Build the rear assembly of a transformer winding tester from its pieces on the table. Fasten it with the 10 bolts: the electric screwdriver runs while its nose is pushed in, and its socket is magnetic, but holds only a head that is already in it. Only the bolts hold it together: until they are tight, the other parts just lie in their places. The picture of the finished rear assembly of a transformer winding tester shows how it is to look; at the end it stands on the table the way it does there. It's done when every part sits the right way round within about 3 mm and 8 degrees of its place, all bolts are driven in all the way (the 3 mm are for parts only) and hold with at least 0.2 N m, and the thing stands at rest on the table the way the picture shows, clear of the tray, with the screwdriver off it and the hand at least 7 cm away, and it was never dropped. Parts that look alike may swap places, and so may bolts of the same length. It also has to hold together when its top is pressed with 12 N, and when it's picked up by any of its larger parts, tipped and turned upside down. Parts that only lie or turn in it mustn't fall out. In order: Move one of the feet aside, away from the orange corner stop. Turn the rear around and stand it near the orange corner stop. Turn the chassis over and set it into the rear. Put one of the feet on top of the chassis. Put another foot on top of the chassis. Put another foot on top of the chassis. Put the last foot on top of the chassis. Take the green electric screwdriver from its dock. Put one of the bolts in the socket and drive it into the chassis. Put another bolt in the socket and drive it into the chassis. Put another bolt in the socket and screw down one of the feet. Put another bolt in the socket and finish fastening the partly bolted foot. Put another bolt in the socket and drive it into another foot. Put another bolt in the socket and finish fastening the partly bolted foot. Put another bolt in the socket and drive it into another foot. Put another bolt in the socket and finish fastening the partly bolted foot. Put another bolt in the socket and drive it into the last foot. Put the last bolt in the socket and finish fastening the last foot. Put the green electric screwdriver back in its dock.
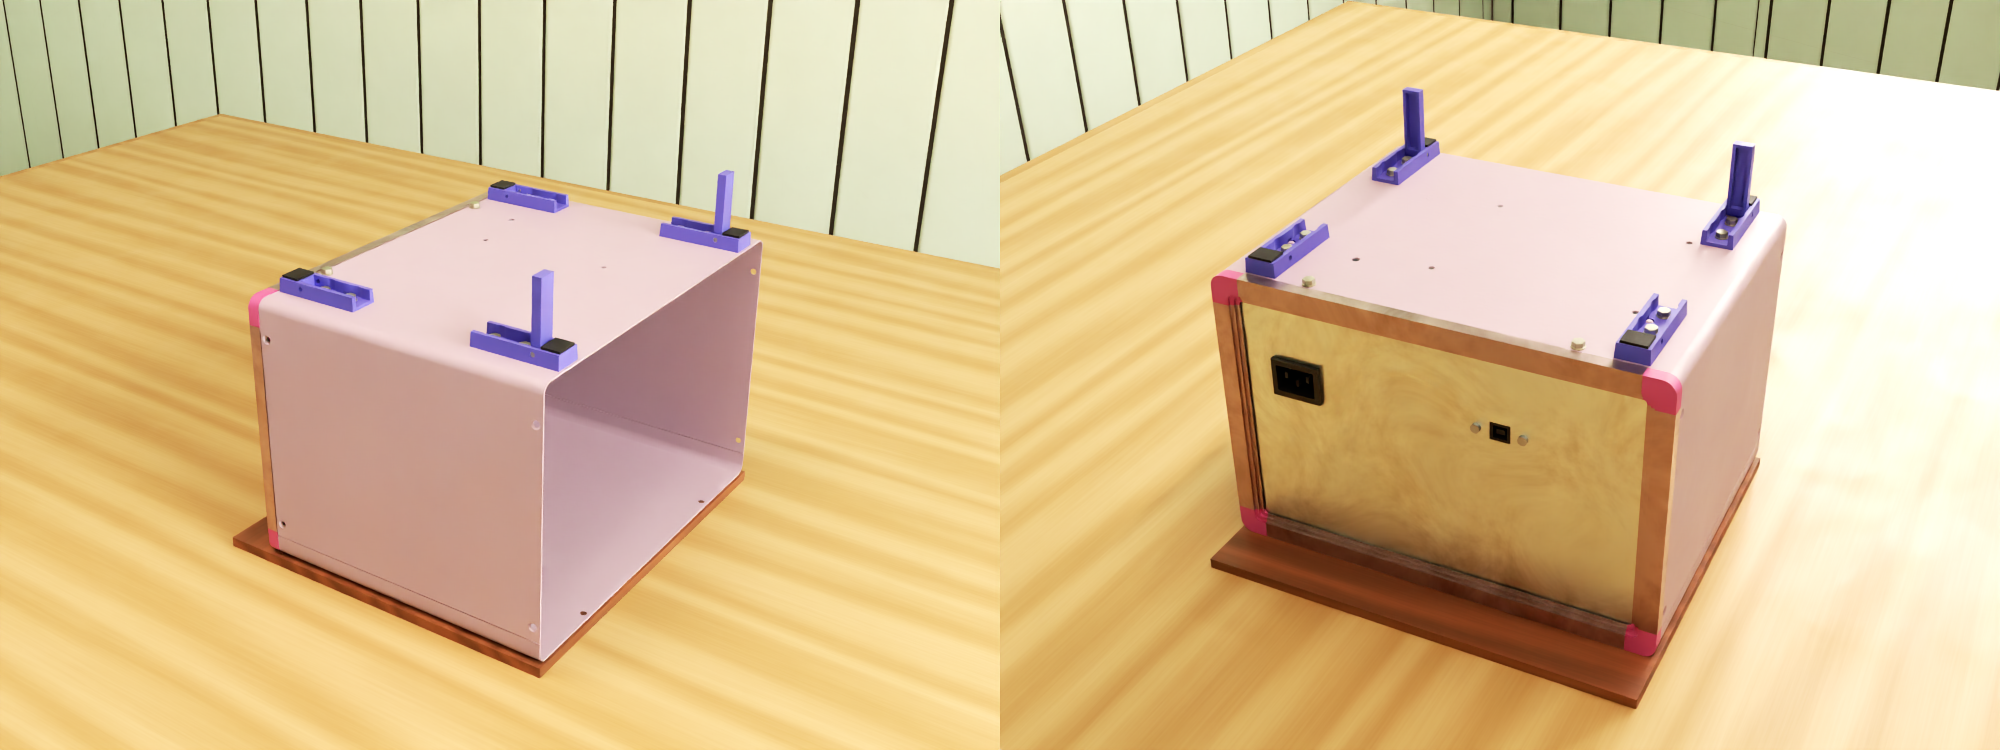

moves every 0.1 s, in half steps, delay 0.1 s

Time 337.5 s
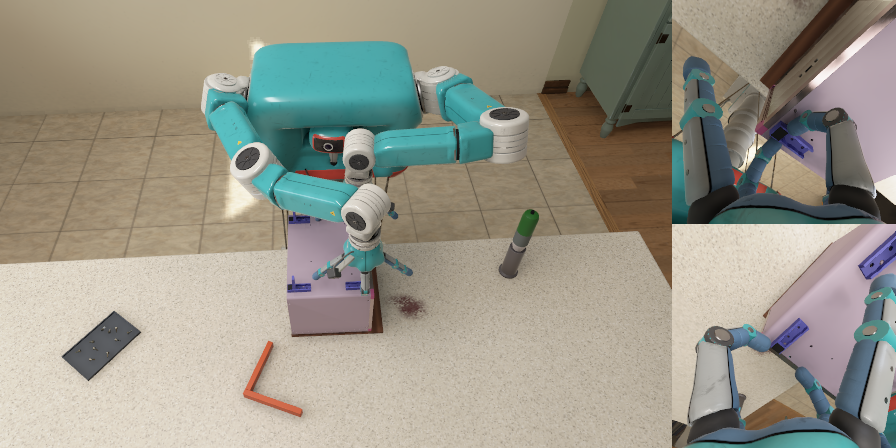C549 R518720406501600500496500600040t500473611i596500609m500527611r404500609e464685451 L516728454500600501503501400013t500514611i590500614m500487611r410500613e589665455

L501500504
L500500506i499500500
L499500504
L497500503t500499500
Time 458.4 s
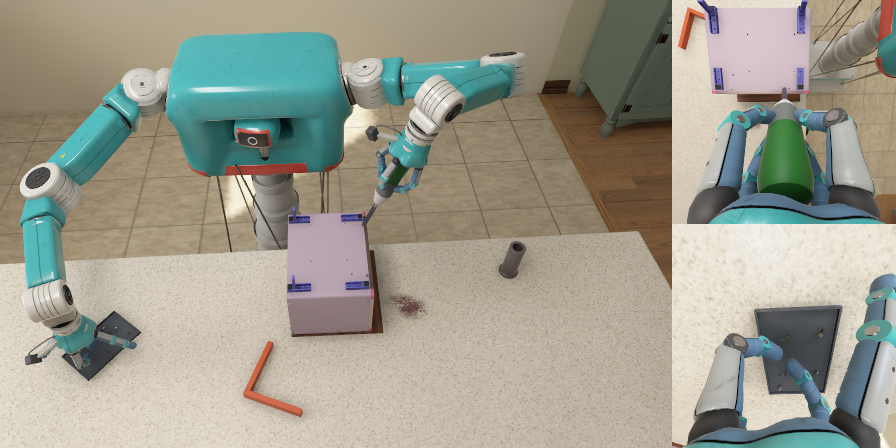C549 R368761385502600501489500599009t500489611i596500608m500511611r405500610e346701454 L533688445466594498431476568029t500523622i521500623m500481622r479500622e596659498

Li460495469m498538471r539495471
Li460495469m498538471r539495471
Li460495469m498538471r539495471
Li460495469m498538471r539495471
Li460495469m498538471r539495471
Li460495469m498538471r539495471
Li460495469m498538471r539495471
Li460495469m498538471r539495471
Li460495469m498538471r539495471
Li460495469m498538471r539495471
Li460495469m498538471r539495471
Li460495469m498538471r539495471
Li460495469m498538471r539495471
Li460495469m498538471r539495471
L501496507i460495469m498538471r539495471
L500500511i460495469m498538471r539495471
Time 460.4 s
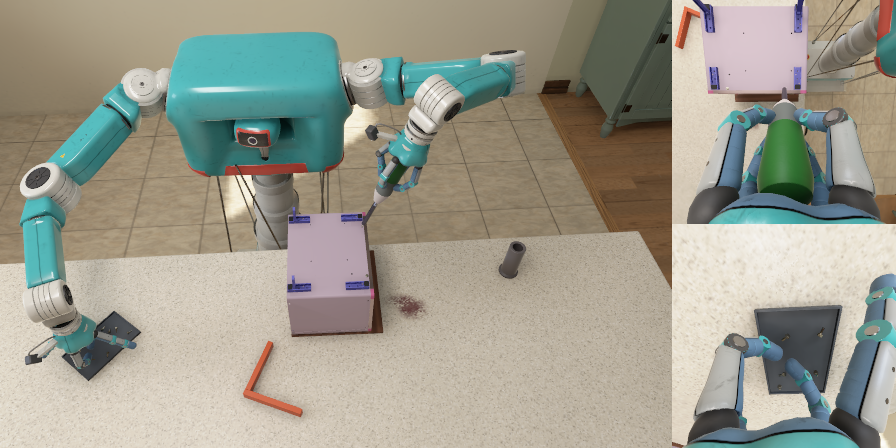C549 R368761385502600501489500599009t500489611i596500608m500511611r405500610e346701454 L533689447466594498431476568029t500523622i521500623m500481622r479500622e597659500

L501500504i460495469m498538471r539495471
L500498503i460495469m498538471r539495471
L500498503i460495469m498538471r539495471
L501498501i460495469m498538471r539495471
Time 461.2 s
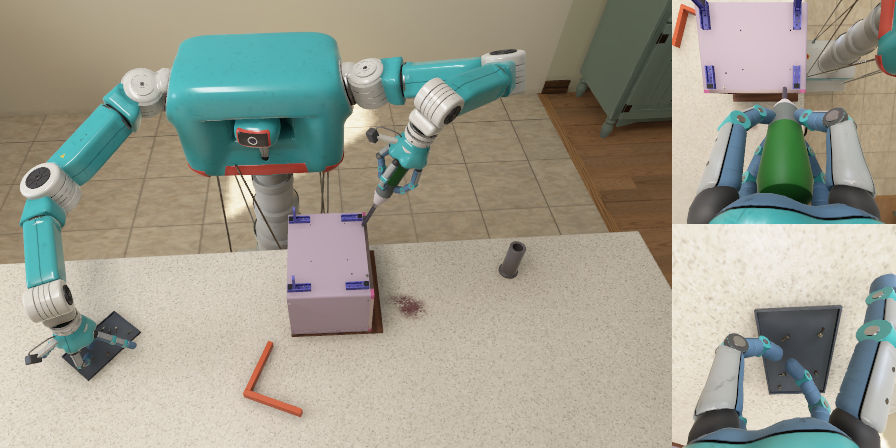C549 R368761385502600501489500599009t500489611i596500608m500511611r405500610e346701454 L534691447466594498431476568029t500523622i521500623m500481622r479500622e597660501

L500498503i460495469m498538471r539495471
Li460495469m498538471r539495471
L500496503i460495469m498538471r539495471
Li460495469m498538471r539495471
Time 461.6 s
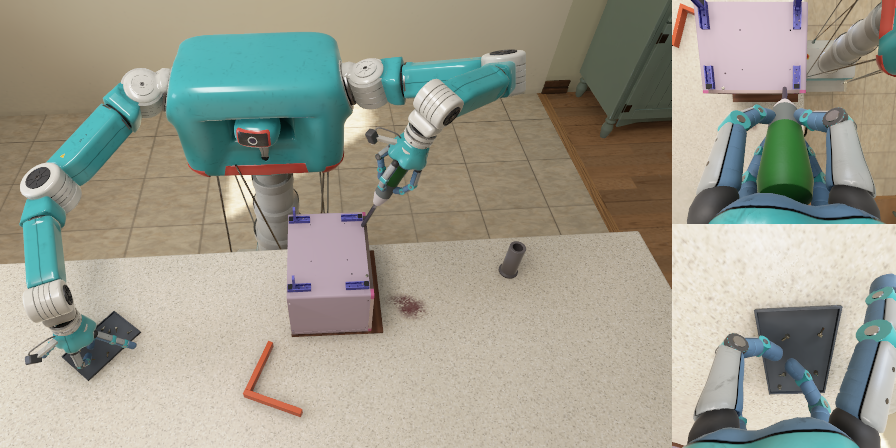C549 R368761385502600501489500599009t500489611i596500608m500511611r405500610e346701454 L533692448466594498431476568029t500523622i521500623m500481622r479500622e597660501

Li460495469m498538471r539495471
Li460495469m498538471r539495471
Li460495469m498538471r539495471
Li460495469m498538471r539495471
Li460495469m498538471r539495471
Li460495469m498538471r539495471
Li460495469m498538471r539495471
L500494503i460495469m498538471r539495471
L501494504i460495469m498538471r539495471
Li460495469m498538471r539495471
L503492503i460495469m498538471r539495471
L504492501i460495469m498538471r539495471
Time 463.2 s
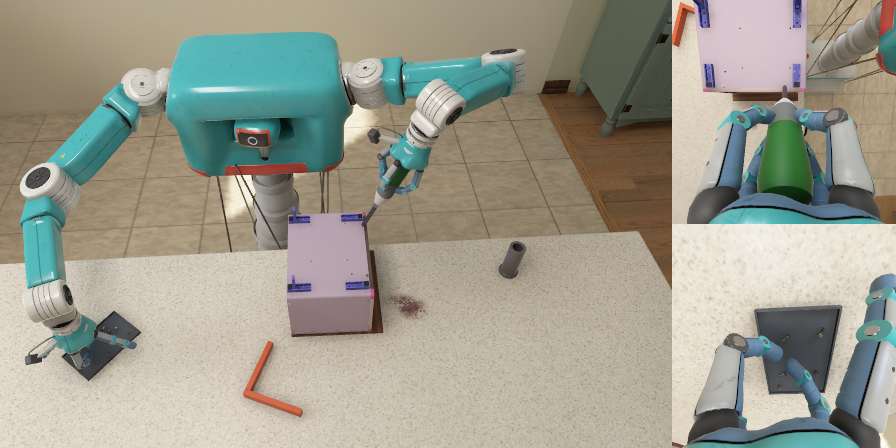C549 R368761385502600500489500599009t500489611i596500608m500511611r405500610e346701454 L534692448465594499431476568029t500523622i521500623m500481622r479500622e597660502

L465488501500500475500i460495469m498538471r539495471
R499498501 L449486499502500468500i460495468m498538470r539495470
L446486499501500466500i460495469m498538471r539495471
L452492502501500469500i460495469m498538471r539495471
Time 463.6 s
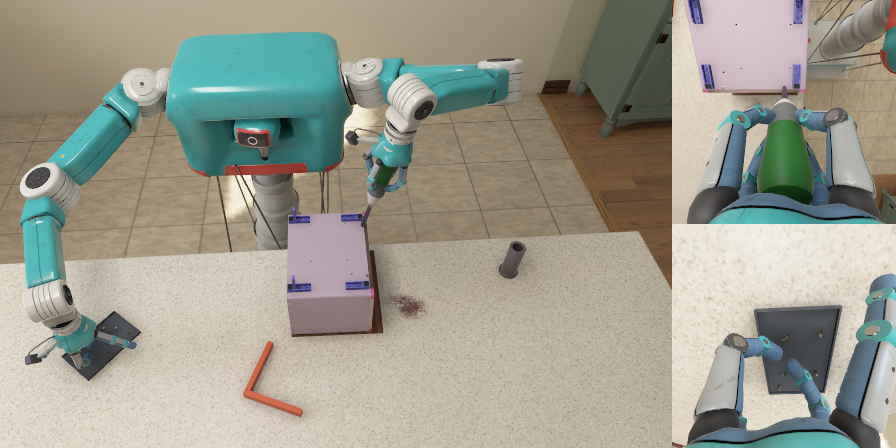C549 R368761385502600500489500599009t500489611i596500608m500511611r405500610e346701454 L527690447483598500428488568029t500523622i521500623m500481622r479500622e593659491

L456496504500500472500i460495469m498538471r539495471
L470498504499500482500i460495469m498538472r539495471
Li460495469m498537472r539495471
Li460495469m498537472r539495471
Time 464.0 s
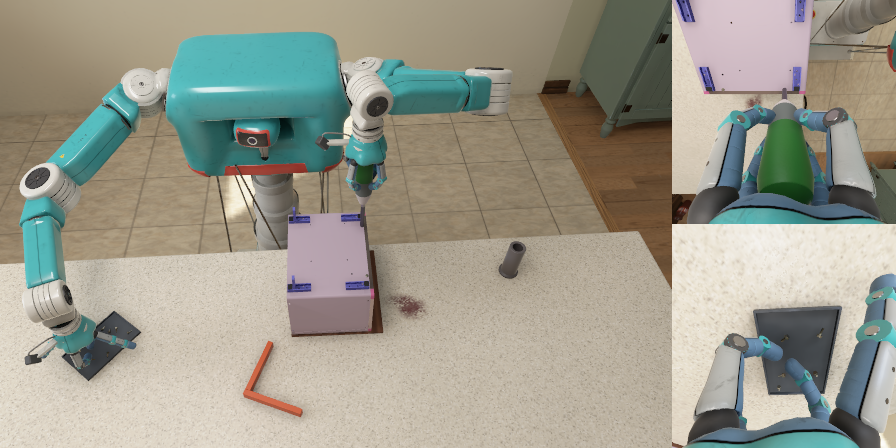C549 R367761385502600501489500599009t500489611i596500608m500511611r405500610e346701454 L520689447500600499427500568029t500523622i521500623m500481622r479500622e583655478

Li460495469m498537472r539495471
Li460495469m498537472r539495471
Li460495469m498537472r539495471
Li460495469m498537472r539495471
Li460495469m498537472r539495471
L500502503i460495469m498537472r539495471
L500506503i460495469m498537472r539495471
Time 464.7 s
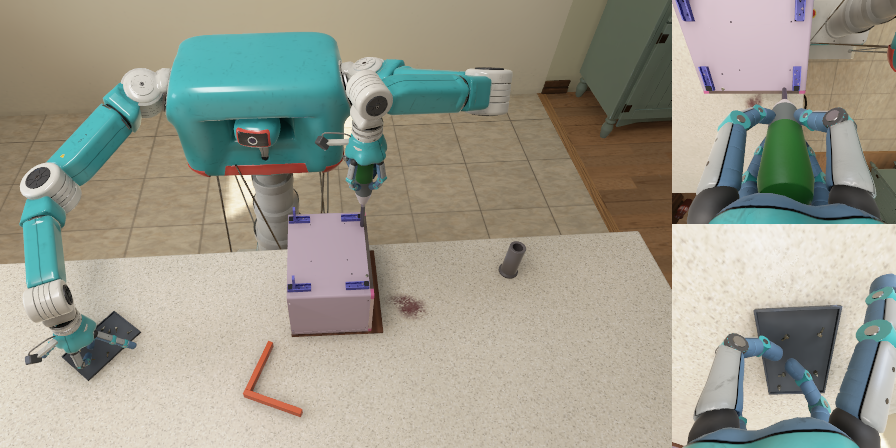C549 R368761385502600500489500599009t500489611i596500608m500511611r405500610e346701454 L520689447500600499427500568029t500523622i521500623m500481622r479500622e583655477

L501506501i460495469m498537472r539495471
L501506501i460495469m498537472r539495471
L501506501i460495469m498537472r539495471
Li460495469m498537472r539495471
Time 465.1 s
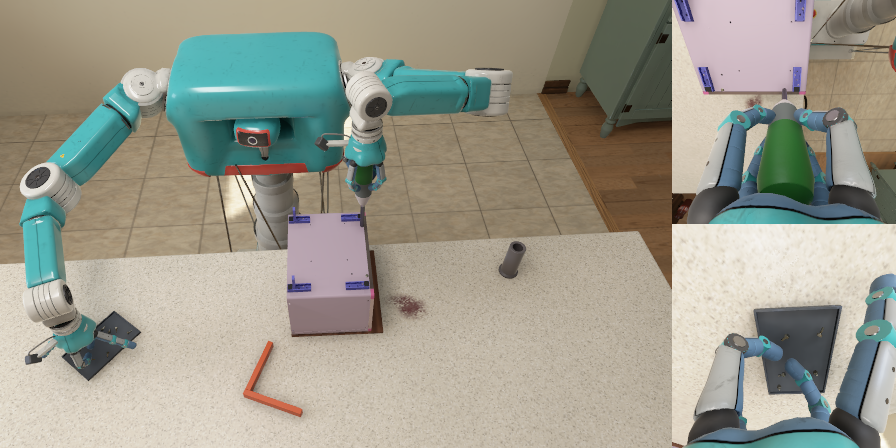C549 R368761385502600500489500599009t500489611i596500608m500511611r405500610e346701454 L520690447500600499427501568029t500523622i521500623m500481622r479500622e583656477

Li460495469m498537472r539495472
Li460495469m498537472r539494472
Li460495469m498537472r539495471
L501504501i460495469m498537472r539495471
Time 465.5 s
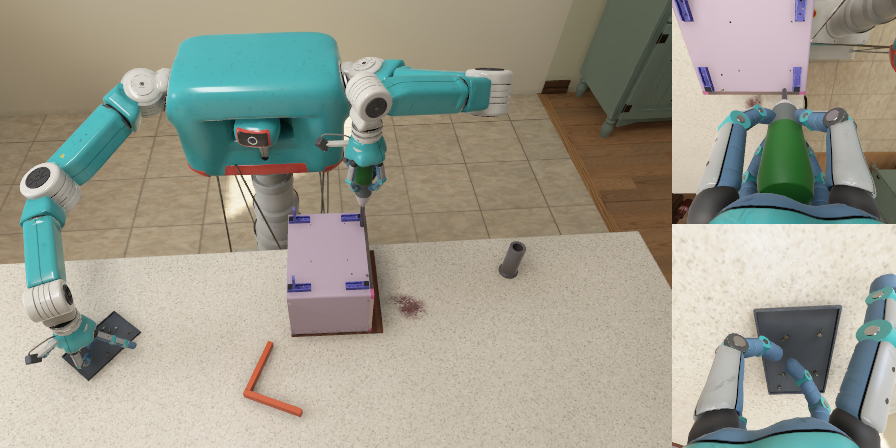C549 R368761385502600500489500599009t500489611i596500608m500511611r405500610e346701454 L520691447500600499427501568029t500523622i521500623m500481622r479500622e583656477

Li460495469m498537472r539495471
Li460495469m498537472r539494472
L501504501i460495469m498537472r539494472
Li460495469m498537472r539494471
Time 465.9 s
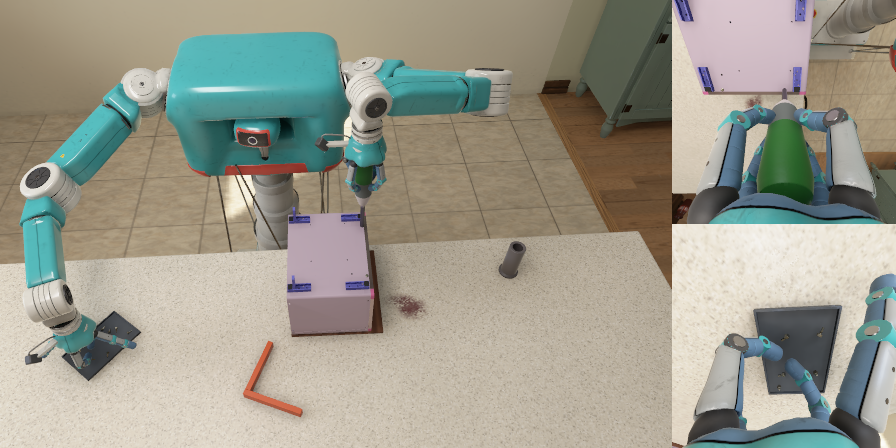C549 R368761385502600500489500599009t500489611i596500608m500511611r405500610e346701454 L520691447500600499427501568029t500523622i521500623m500481622r479500622e583656477

Li460495469m498537472r539494471
L501504501i460495469m498537472r539494472
Li460495469m498537472r539494472
Li460495469m498537472r539494472
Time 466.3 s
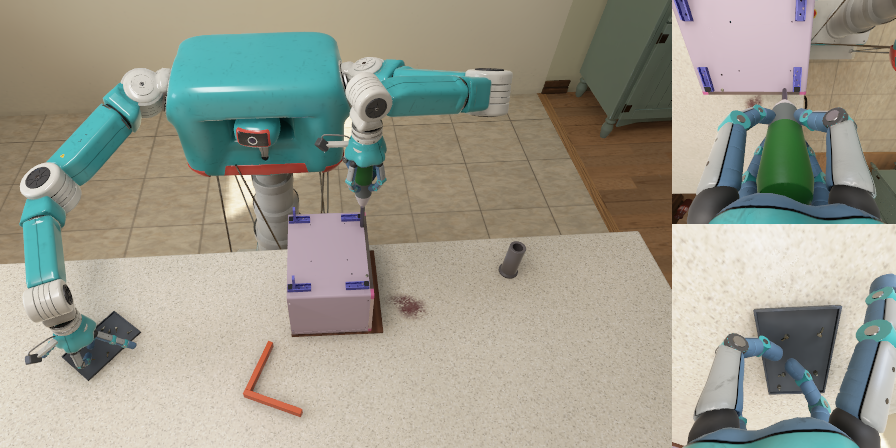C549 R368761385502600500489500599009t500489611i596500608m500511611r405500610e346701454 L520691447500600499427501568029t500523622i521500623m500481622r479500622e583656477

L503504503i460495469m498537472r539494471
Li460495469m498537472r539494471
L501504501i460495469m498537472r539494471
Li460495469m498537472r539494471
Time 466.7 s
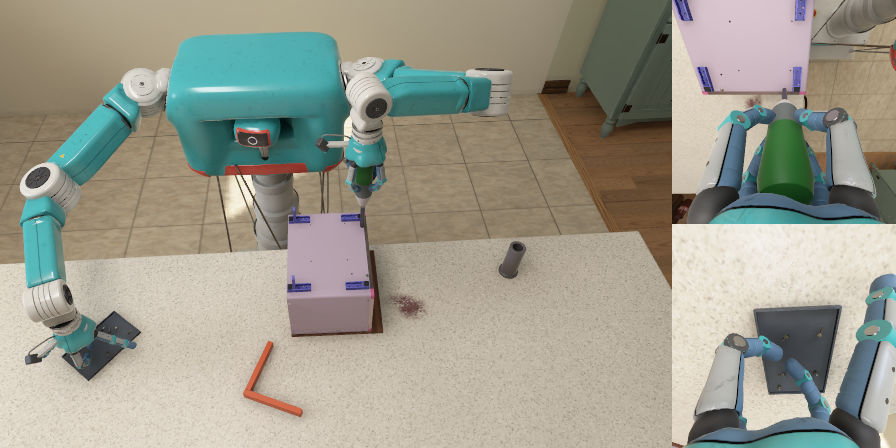C549 R368761385502600500489500599009t500489611i596500608m500511611r405500610e346701454 L520691447500600499427501568029t500523622i521500623m500481622r479500622e583656477

L501504501i460495469m498537472r539494472
Li460495469m498537472r539494472
Li460495469m498537472r539494472
L501504501i460495469m498537472r539494471
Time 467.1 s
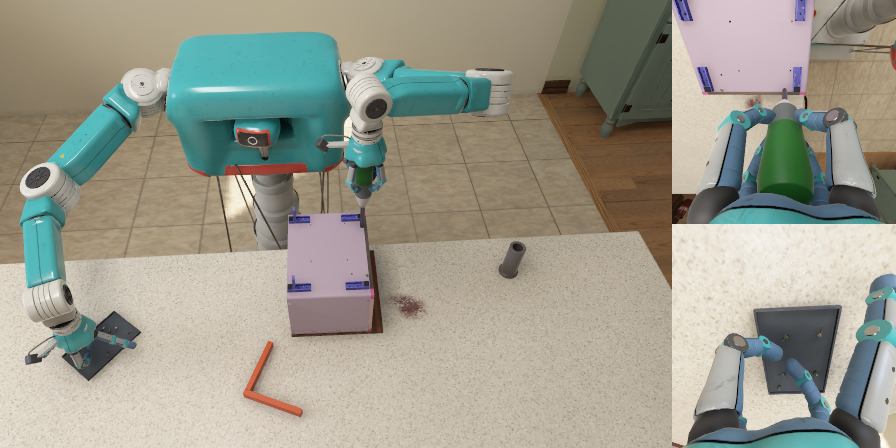C549 R368761385502600500489500599009t500489611i596500608m500511611r405500610e346701454 L520691447500600499427501568029t500523622i521500623m500481622r479500622e583656477

Li460495469m498537472r539494471
L501506501i460495469m498537472r539494471
Li460495469m498537472r539494472
Li460495469m498537472r539494472
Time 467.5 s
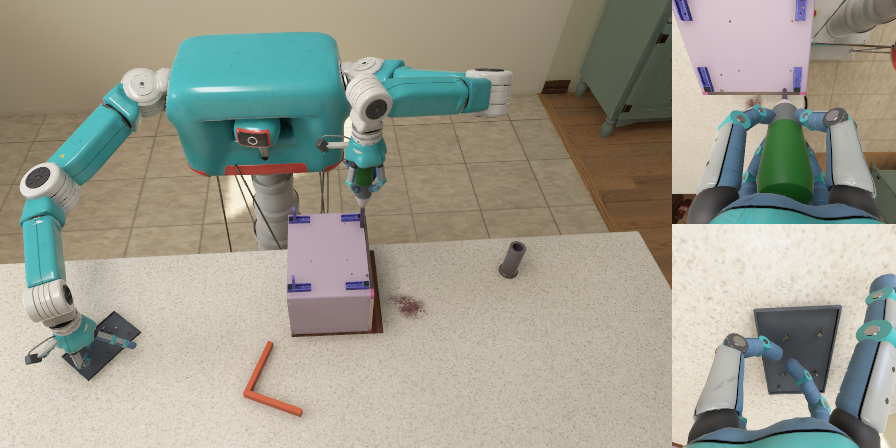C549 R368761385502600500489500599009t500489611i596500608m500511611r405500610e346701454 L520691447500600499427501568029t500523622i521500623m500481622r479500622e583656477

Li460495469m498537473r538494472
Li460495469m498537473r539494472
Li460495469m498537472r539494471
Li460495469m498537472r539494471e489594452
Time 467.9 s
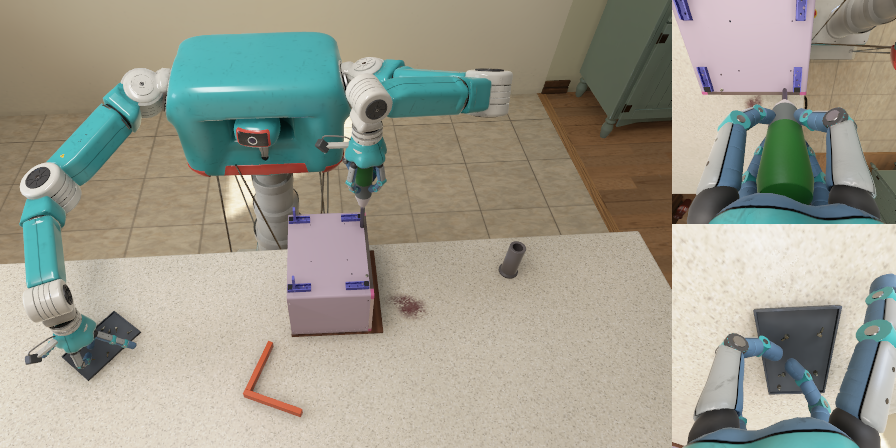C549 R368761385502600500489500599009t500489611i596500608m500511611r405500610e346701454 L520691447500600499427501568029t500523622i521500623m500481622r479500622e583656477

Li460495469m498537472r539494472
L504502499i460495469m498537473r539494472
L503492503i460495469m498536473r538494472e501498501
L500486506i460495469m498537473r539494472e503480509
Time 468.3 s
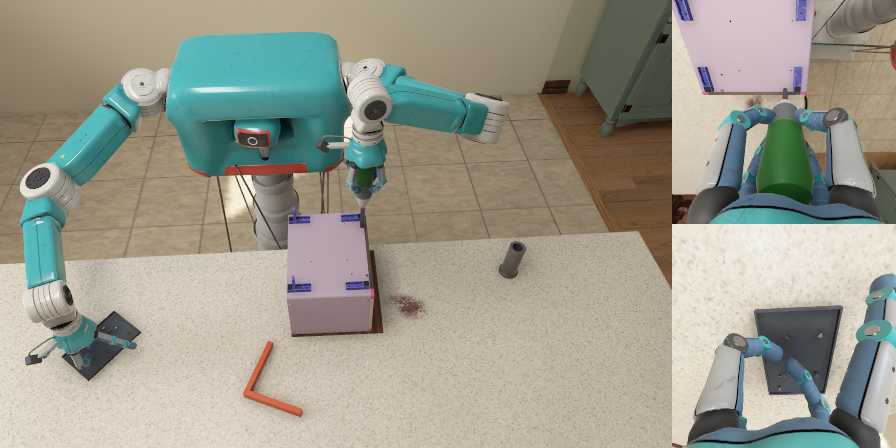C549 R368761385502600501489500599009t500489611i596500608m500511611r405500610e346701454 L520691447500600499427500568029t500523622i521500623m500481622r479500622e581667471

L501482501i460495469m498537472r539494471
L503468500i460495469m498537472r539494471e500470511
L501454501500500500500t500476486i460495469m498538471r539494470e498456516
L501454504i460495469m498538471r539494470
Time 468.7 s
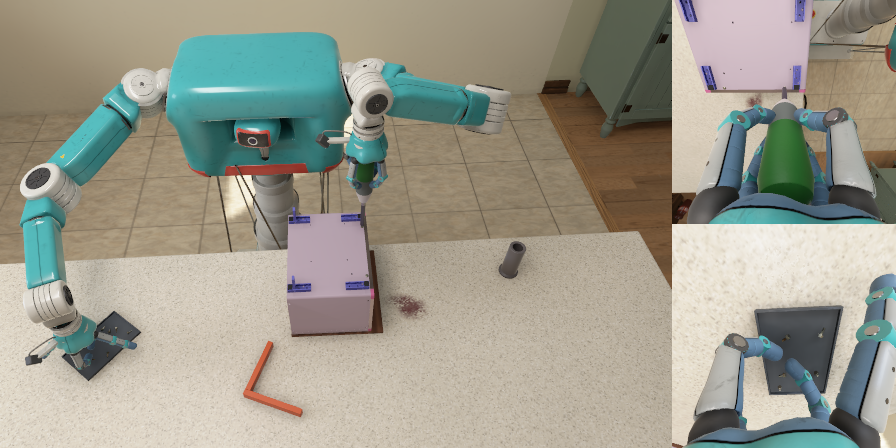C549 R368761385502600501489500599009t500489611i596500608m500511611r405500610e346701454 L520687447500600500427500568029t500523622i521500623m500481622r479500622e581663473

L503464503i460495469m498538471r539494470e498472510
L503478500i460495469m498537472r539494471
Li460495469m498537472r539494471
Li460495469m498537472r539494471
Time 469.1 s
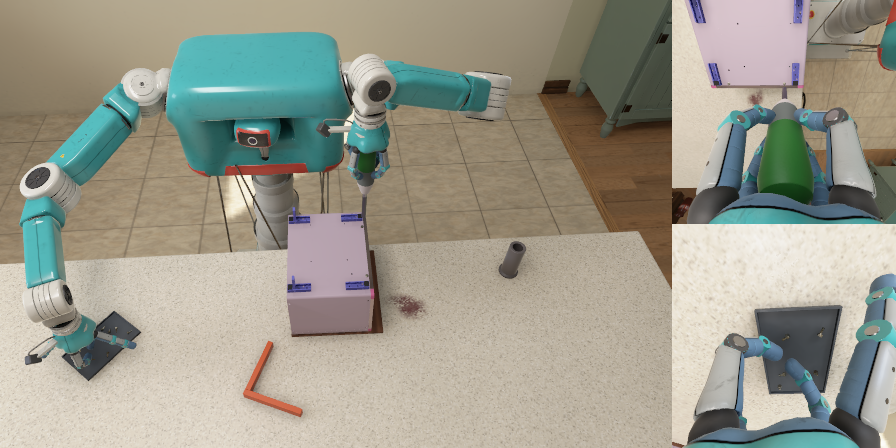C549 R368760385502600500489500599009t500489611i596500608m500511611r405500610e346701454 L521681447500600500427500568029t500523622i521500623m500481622r479500622e581656475

L500496503i460495469m498538471r539494470
Li460495469m498538471r539494470
Li460495469m498538471r539494470
Li460495469m498537472r539494471
Li460495469m498537472r539494471
Li460495469m498538471r539494470
Li460495469m498538471r539494470
Li460495469m498538471r539494470
Li460495469m498537472r539494471
Li460495469m498537472r539494471
Li460495469m498538471r539494470
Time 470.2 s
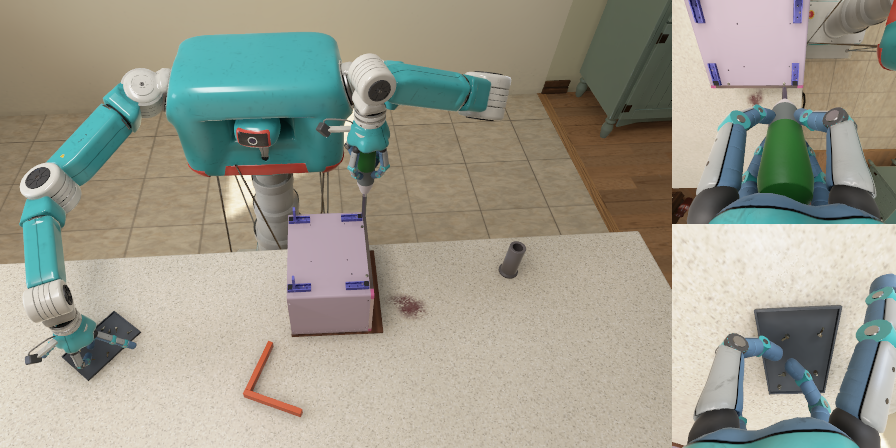C549 R368761385502600501489500599009t500489611i596500608m500511611r405500610e346701454 L521681447500600500427500568029t500523622i521500623m500481622r479500622e581656475

Li460495469m498538471r539494470
Li460495469m498538471r539494470
Li460495469m498537472r539494471
Li460495469m498537472r539494471
Li460495469m498538471r539494470
Li460495469m498538471r539494470
Li460495469m498538471r539494470
Li460495469m498537472r539494471
Li460495469m498537472r539494471
Li460495469m498538471r539494470
Li460495469m498538471r539494470
Li460495469m498538471r539494470
Li460495469m498537472r539494471
Li460495469m498537472r539494471
Li460495469m498538471r539494470
Li460495469m498538471r539494470
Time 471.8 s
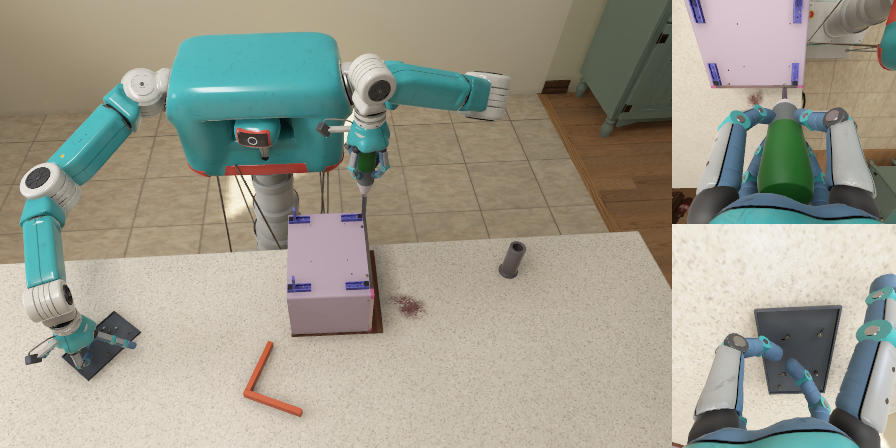C549 R368761385502600501489500599009t500489611i596500608m500511611r405500610e346701454 L521681447500600500427500568029t500523622i521500623m500481622r479500622e581656475

Li460495469m498538471r539494470
Li460495469m498537471r539494470
Li460495469m498537471r539494470
Li460494469m498537471r539494470
Li460494469m498538471r539494470
Li460494469m498538471r539494470
Li460494469m498537471r539494470
Li460494469m498537471r539494470
Li460494469m498537471r539494470
Li460494469m498538471r539494470
Li460494469m498538471r539494470
Li460494469m498537471r539494470
Li460494469m498537471r539494470
Li460494469m498537471r539494470
Li460494469m498538471r539494470
Li460494469m498538471r539494470
Li460494469m498537471r539494470
Li460494469m498537471r539494470
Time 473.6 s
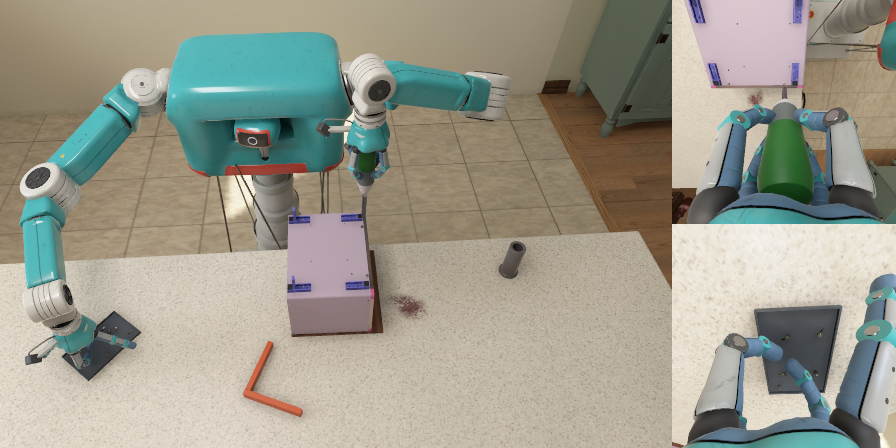C549 R368761385502600501489500599009t500489611i596500608m500511611r405500610e346701454 L521681447500600500427500568029t500523622i521500623m500481622r479500622e581656475

Li460494469m498537471r539494470
Li460494469m498538471r539494470
Li460494469m498538471r539494470
Li460494469m498537471r539494470
Li460494469m498537471r539494470
Li460494469m498537471r539494470
Li460494469m498538471r539494470
Li460494469m498538471r539494470
Li460494469m498537471r539494470
Li460494469m498537471r539494470
Li460494469m498537471r539494470
Li460494469m498538471r539494470
Li461494469m498538471r539494470
Li461494469m498537471r539494470
Li460494469m498537471r539494470
Li460494469m498537471r539494470
Li461494469m498538471r539494470
Li461494469m498538471r539494470
Li461494469m498537471r539494470
Li461494469m498537471r539494470
Li461494469m498537471r539494470
R499502501500494500500 Li461494469m498538471r539494470
R497510500500484500500 Li461494469m498538471r539494470
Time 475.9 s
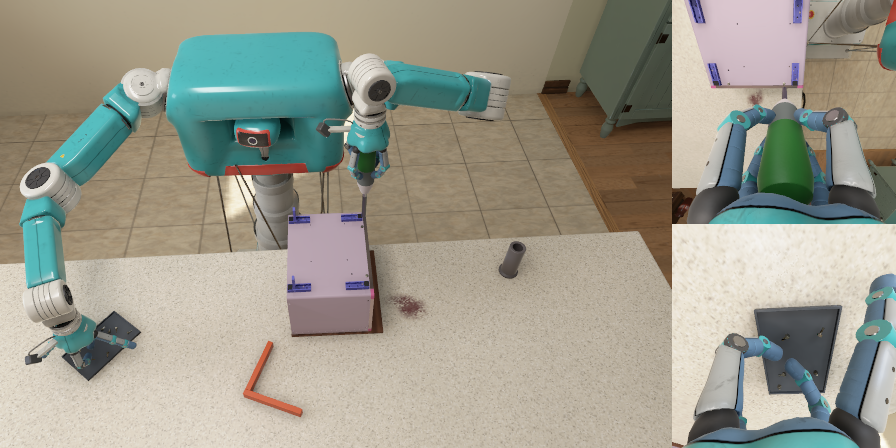C549 R368761385502600501489500599009t500489611i596500608m500511611r405500610e346701454 L521681447500600500427500568029t500523622i521500623m500481622r479500622e581656475

R496518499499480501500 Li461494469m498537471r539494470
R499516496499480501500e503490494 Li461494469m498537471r539494470
R499508499e499466493 Li461494469m498537471r539494470
R496498501 Li461494469m498538471r539494470
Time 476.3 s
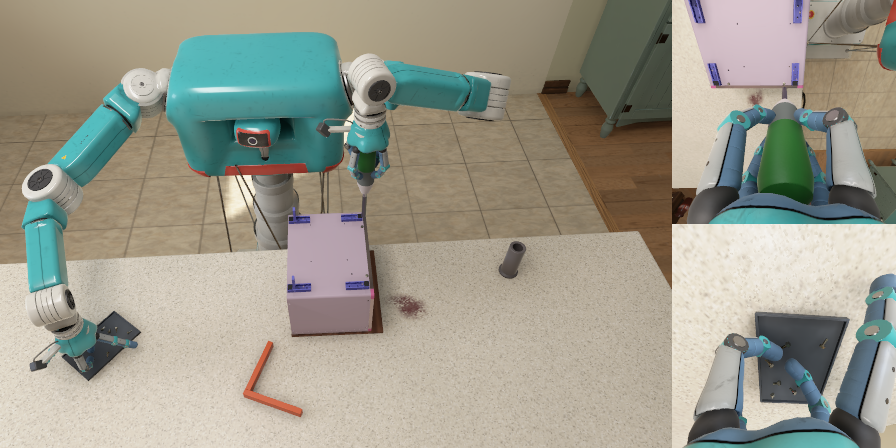C549 R367764385501600501476500597009t500489611i596500608m500511611r405500610e347701454 L521681447500600500427500568029t500523622i521500623m500481622r479500622e581656475

R497496503 Li461494469m498538471r539494470
Li461494469m498537471r539494470
Li461494469m498537471r539494470
Li461494469m498537471r539494470
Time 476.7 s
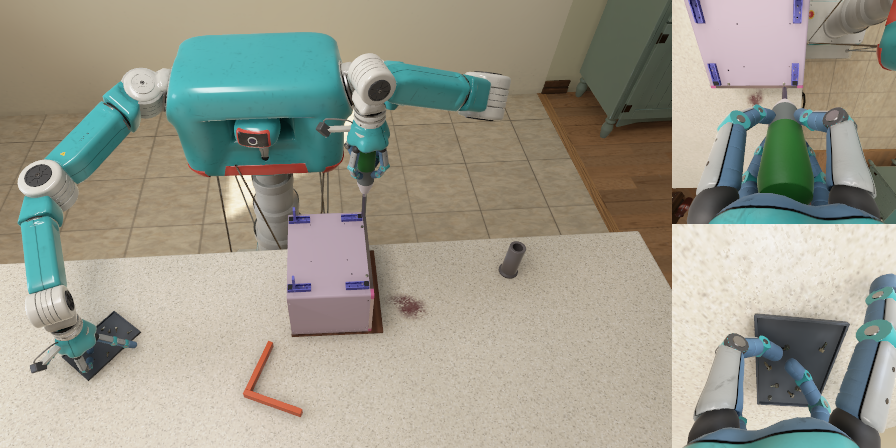C549 R367765384501600500475500597009t500489611i596500608m500511611r405500610e347698453 L521681447500600500427500568029t500523622i521500623m500481622r479500622e581656475

Li461494469m498538471r539494470
Li461494469m498538471r539494470
Li461494469m498537471r539494470
Li461494469m498537471r539494470
Li461494469m498537471r539494470
Li461494469m498538471r539494470
Li461494469m498538471r539494470
Li461494469m498537471r539494470
Li461494469m498537471r539494470
Li461494469m498537471r539494470
Li461494469m498538471r539494470
Li461494469m498538471r539494470
Li461494469m498537471r539494470
Li461494469m498537471r539494470
Li461494469m498537471r540494470
Li461494469m498538471r540494470
Li461494469m498538471r539494470
Li461494470m498537472r539494471
Li461494470m498537472r539494471
Li461494469m498538471r539494470
Li461494470m498538471r540494471
Li461494469m498538471r539494470
Li461494469m498537471r539494470
Li461494469m498537471r539494470
Li461494469m498537471r539494470
Li461494469m498538471r539494470
Li461494469m498538471r539494470
Li461494469m498537471r539494470
Li461494470m498537472r539494471
Li461494469m498537471r539494470
Li461494469m498538471r539494470
Li461494469m498538471r539494470
Li461494469m498537471r539494470
Li461494470m498537472r539494471
Li461494469m498537471r539494470
Li461494469m498538471r539494470
Li461494469m498538471r539494470
Li461494469m498538471r539494470
Li461494470m498537472r539494471
Li461494470m498537472r539494471
Li461494469m498538471r539494470
Li461494470m498538471r540494471
Li461494469m498538471r539494470
Li461494469m498537471r539494470
Li461494470m498537472r539494471
Li461494470m498537472r539494471
Li461494470m498538471r539494471
Li461494470m498538471r540494471
Li461494469m498538471r540494470
Li461494469m498537471r539494470
Li461494470m498537472r539494471
Li461494470m498538472r539494471
Li461494470m498538471r539494471
Li461494470m498538471r539494471
Li461494469m498538470r540494470
Li461494469m498538470r540494470
Lt500476487i461494470m498538471r539494471
Li461494470m498538471r539494471
Li461494470m498538471r539494471
Li461494469m498538470r540494470
Li461494469m498538470r540494470
Li461494470m498538471r539494471
Li461494470m498538471r539494471
Li461494470m498538471r539494471
Li461494469m498538470r540494470
Li461494469m498538470r540494470
Li461494470m498538471r539494471
Li461494470m498538471r539494471
Li461494470m498538471r539494471
Li461494469m498538470r540494470
Li461494469m498538470r540494470
Li461494470m498538471r539494471
Li461494470m498538471r539494471
Li461494470m498538471r539494471
Li461494469m498538470r540494470
Li461494469m498538470r540494470
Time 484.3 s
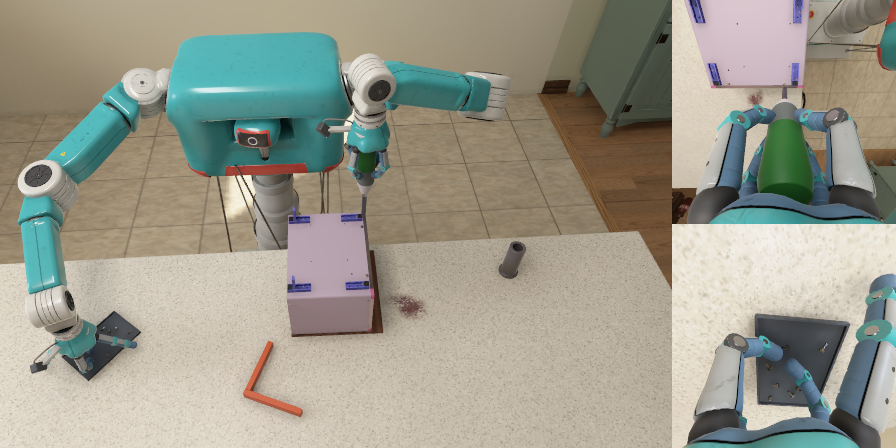C549 R367765384501600500475500597009t500489611i596500608m500511611r405500610e347698453 L521681447500600500427500568029t500523622i521500623m500481622r479500622e581656475

Li461494470m498538471r539494471
Li461494470m498538471r539494471
Li461494470m498538471r539494471
Li461494469m498538470r540494470
Li461494469m498538470r540494470
Li461494470m498538471r539494471
Li461494470m498538471r539494471
Li461494470m498538471r539494471
Li461494469m498538470r540494470
Li461494470m498538470r540494470
Li461494470m498538471r539494471
Li461494470m498538471r539494471
Li461494470m498538471r539494471
Li461494470m498538470r540494470
Li461494470m498538470r540494470
Li461494470m498538471r539494471
Li461494470m498538471r539494471
Li461494470m498538471r539494471
Li461494470m498538470r540494470
Li461494470m498538470r540494470
Li461494470m498538471r539494471
Li461494470m498538471r539494471
Li461494470m498538471r539494471
Li461494470m498538470r540494470
Li461494470m498538470r540494470
Li461494470m498538471r539494471
Li461494470m498538471r539494471
Li461494470m498538471r539494471
Li461494470m498538470r540494470
Li461494470m498538470r540494470
Li461494470m498538471r539494471
Li461494470m498538471r539494471
R500502503499510499500 Li461494470m498538471r539494471
R500506503499516499500 Li461494470m498538470r539494470
R499510501500512500500 Li461494470m498538470r540494470
R501510501500506500500 Li461494470m498538470r539494470
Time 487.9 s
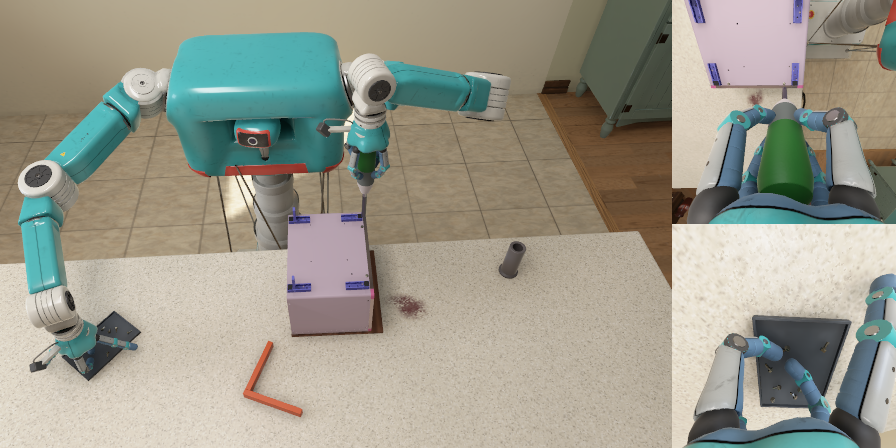C549 R367766385502600500481500598009t500489611i596500608m500511611r405500610e347699453 L521681447500600500427500568029t500523622i521500623m500481622r479500622e581656475

R501510501 Li461494470m498538471r539494471
R499508501 Li461494470m498538471r539494471
Li461494470m498538470r539494470
Li461494470m498538470r539494470
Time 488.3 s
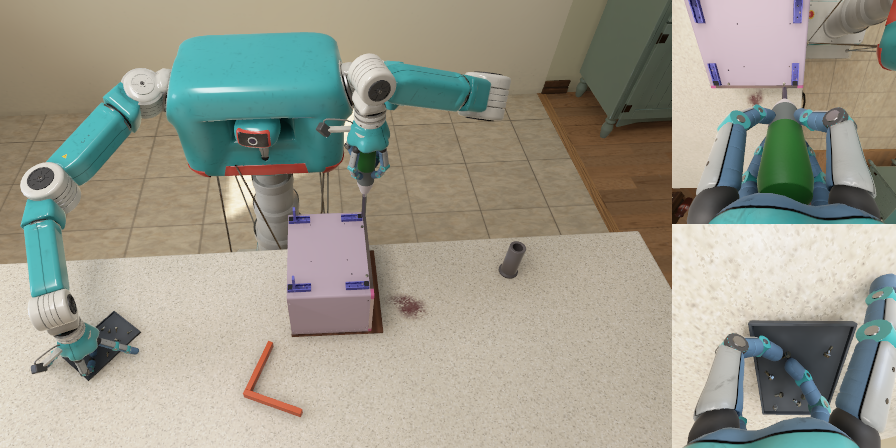C549 R367768384501600500484500599009t500489611i596500608m500511611r405500610e348700453 L521681447500600500427500568029t500523622i521500623m500481622r479500622e581656475

Li461494470m498538470r539494470
Rm500501500 Li461494470m498538471r539494471
Li461494470m498538471r539494471
Li461494470m498538470r539494470
Li461494470m498538470r539494470
R500500503 Li461494470m498538470r539494470
R500502503t500505500m500495500 Li461494470m498538471r539494471
R500504503 Li461494470m498538471r539494471
Li461494470m498538470r539494470
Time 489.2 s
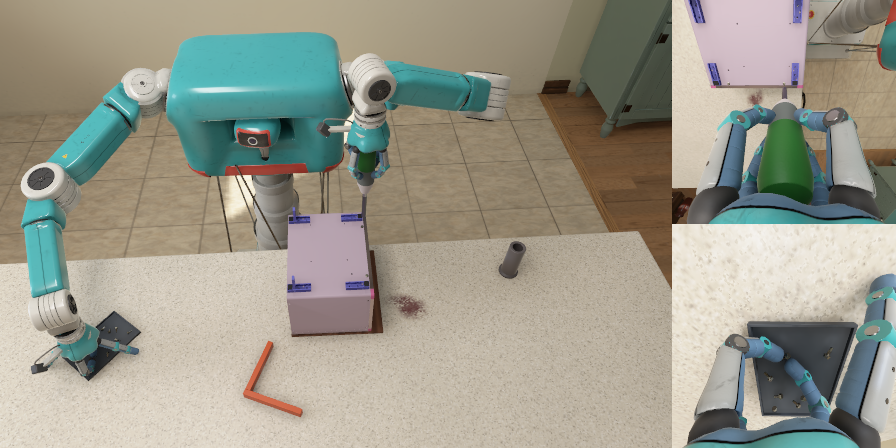C549 R367768384501600500484501599005t500491611i596500608m500509611r405500610e347700453 L521681447500600500427500568029t500523622i521500623m500481622r479500622e581656475

Rt500504501m500496501 Li461494470m498538470r540494470
R499504501t500500501m500500501 Li461494470m498538470r539494470
Rt500501499i498500502m500497498r500500499 Li461494470m498538470r539494471
Rt500501498i497500503m500496497r502500501 Li461494470m498538470r539494471
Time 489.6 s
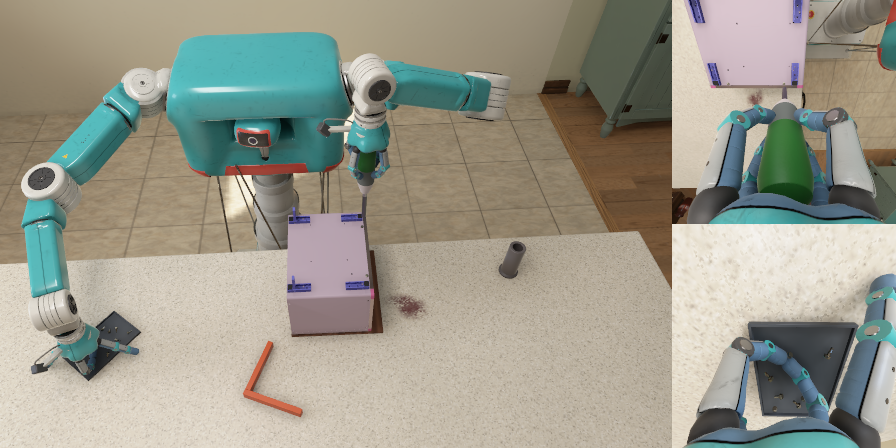C549 R367768384502600500484501599000t500495611i596500608m500506611r405500610e348700453 L521681448500600500427500568029t500523622i521500623m500481622r479500622e581656475

Rt500503498i495500504m500495497r502500502 Li461494470m498538470r539494470
R500502503i495500504r501500501 Li461494470m498538470r539494470
Ri495500504r501500500 Li461494470m498538470r539494470
Ri495500504m500494497r502500501 Li461494470m498538470r539494471
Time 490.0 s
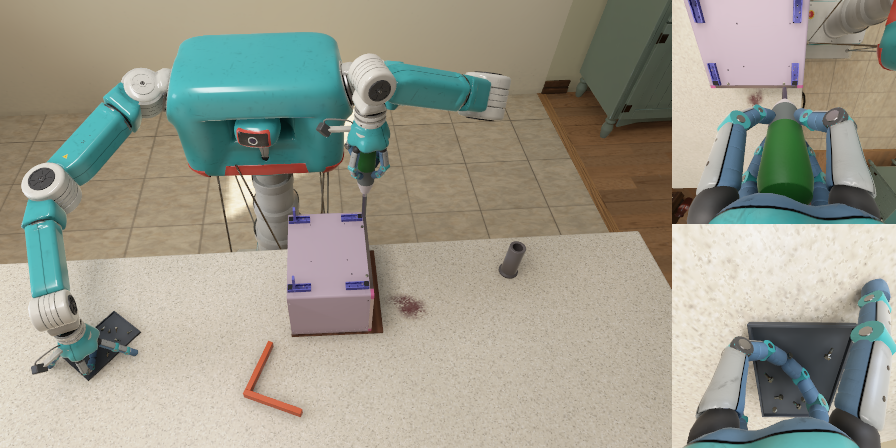C549 R367769384501600500484501599000t500495610i591500612m500506610r409500613e348700453 L521681447500600500427500568029t500523622i521500623m500481622r479500622e581656475

Rt500504498i495500504m500493496r502500502 Li461494470m498538470r539494471
Rt500505497i495500504m500492495r506500504 Li461494470m498538470r539494470
Ri494500504e504524504 Li461494470m498538470r539494470
Ri495500504m500491494 Li461494470m498538470r539494470
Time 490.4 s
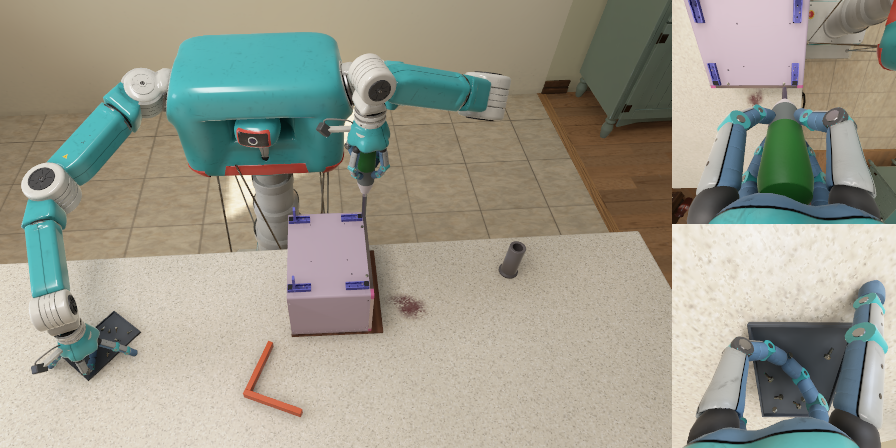C549 R367769384501600500484501599000t500495610i590500614m500506610r411500614e348700453 L521681447500600500427500568029t500523622i521500623m500481622r479500622e581656475

Rr506500504 Li461494470m498538470r539494471
Ri494500504 Li461494470m498538470r539494471
Ri495500504 Li461494470m498538470r539494470
Li461494470m498538470r539494470
Li461494470m498538470r539494470
Li461494470m498538470r539494471
Li461494470m498538470r539494471
Li461494470m498538470r539494470
Li461494470m498538470r539494470
Li461494470m498538470r539494470
Li461494470m498538470r539494471
Li461494470m498538470r539494471
Li461494470m498538470r539494470
Li461494470m498538470r539494470
Li461494470m498538470r539494470
R499496501500504500500 Li461494470m498538470r539494471
R497480503500512497500 Li461494470m498538470r539494471
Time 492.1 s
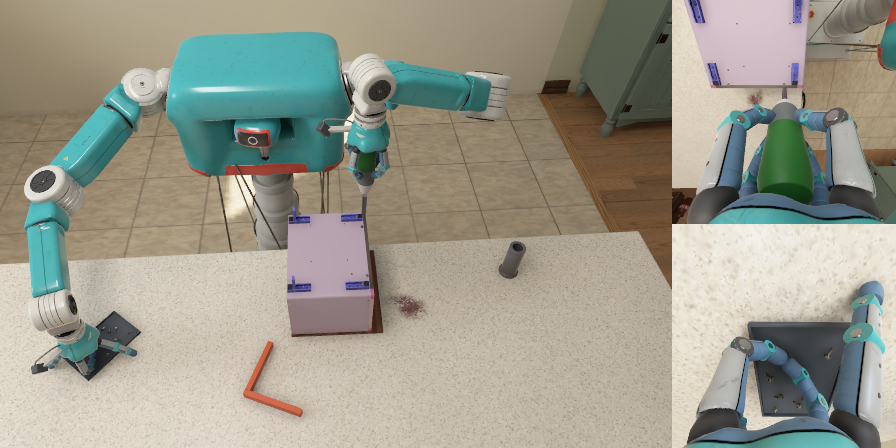C549 R367769384501600500484501599000t500495610i590500614m500506610r412500615e348703454 L521681447500600500427500568029t500523622i521500623m500481622r479500622e581656475

R500460503502524493500r506500504 Li461494470m498538470r539494470
R504448501503538489500r506500503 Li461494470m498538470r539494470
R508446503503548486500 Li461494470m498538470r539494470
R513452504504552485500 Li461494470m498538470r539494471
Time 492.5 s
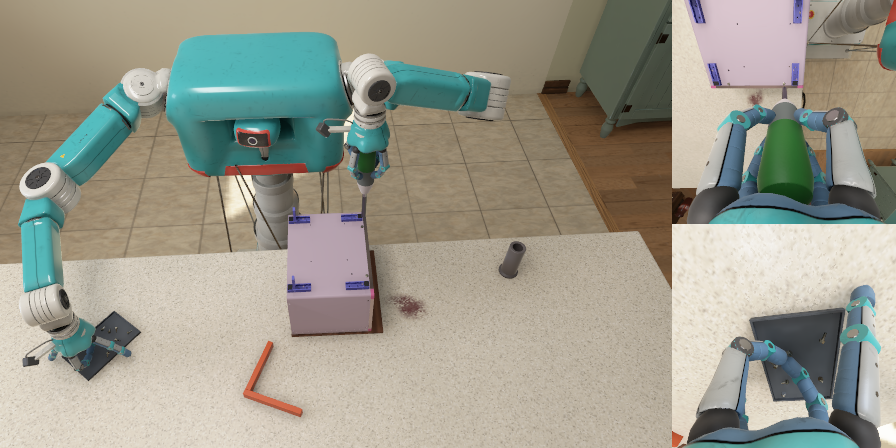C549 R367762384506600500501500600000t500495610i585500617m500506610r418500619e346701454 L521681447500600500427500568029t500523622i521500623m500481622r479500622e581656475

R515458507507554485500r504500502 Li461494470m498538470r539494471
R521460510510552485500r504500502 Li461494470m498538470r539494470
R527462513510552485500 Li461494470m498538470r539494470
R529466513512552486500 Li461494470m498538470r539494471
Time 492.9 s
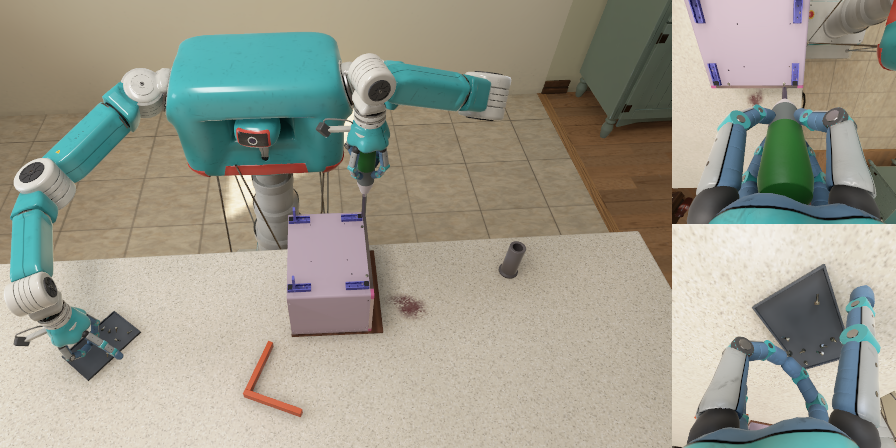C549 R371753386517598501539493592000t500495610i585500617m500506610r423500621e344699455 L521681447500600500427500568029t500523622i521500623m500481622r479500622e581656475

R532470513513552485500 Li461494470m498538470r539494471
R537472515516550485500 Li461494470m498538470r539494471
R538476516516550485500 Li461494470m498538470r539494470
R541480519517550486500e490500507 Li461494470m498538470r539494470
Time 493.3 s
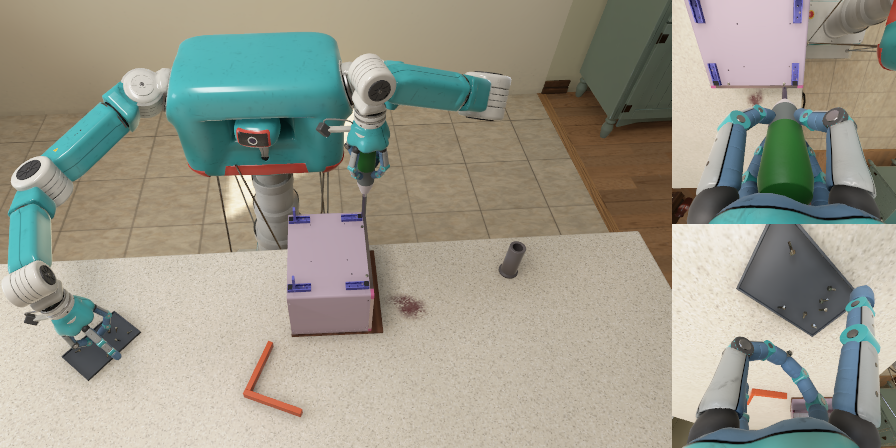C549 R378747388528596501569479569000t500495610i585500617m500506610r424500622e342699457 L521681447500600500427500568029t500523622i521500623m500481622r479500622e581656475

R541484522519550485500 Li461494470m498538470r539494471
R542486520521550485500 Li461494470m498538470r539494471
R543488522524548485500 Li461494470m498538470r539494471
R545490521524548485500 Li461494470m498538470r539494470
